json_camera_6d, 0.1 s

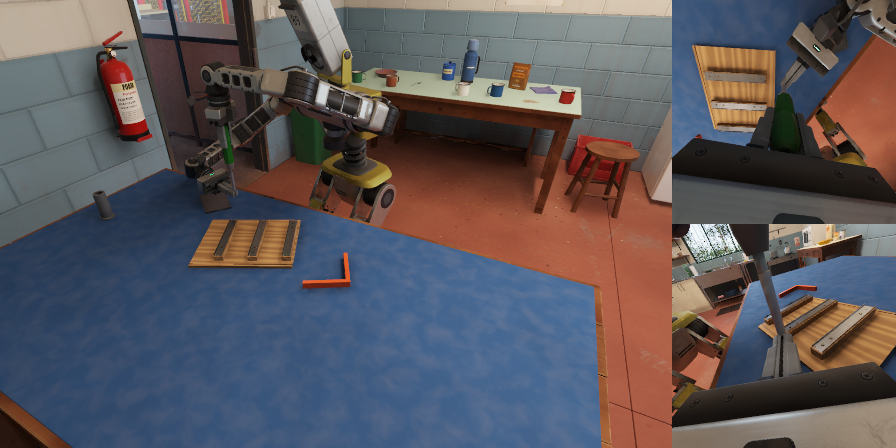R -358 -108 1334, 80 46 -38, -58 45 -68, 2. L -352 -262 1226, 0 84 55, 19 -54 82, 28. Base. Camera 734, -1 -84 -55
{"right": {"position": [-0.358, -0.108, 1.334], "rotation": [0.145, -0.761, -0.633, -0.580, 0.453, -0.677], "gripper": 0.002}, "left": {"position": [-0.352, -0.262, 1.226], "rotation": [-0.982, -0.100, 0.162, 0.190, -0.540, 0.820], "gripper": 0.028}, "base": [0.000, 0.000, 0.000]}

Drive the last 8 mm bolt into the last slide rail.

{"right": {"position": [-0.358, -0.109, 1.334], "rotation": [0.143, -0.763, -0.631, -0.580, 0.452, -0.678], "gripper": 0.000}, "left": {"position": [-0.352, -0.263, 1.229], "rotation": [-0.985, -0.085, 0.151, 0.173, -0.536, 0.826], "gripper": 0.000}, "base": [0.000, 0.000, 0.000]}
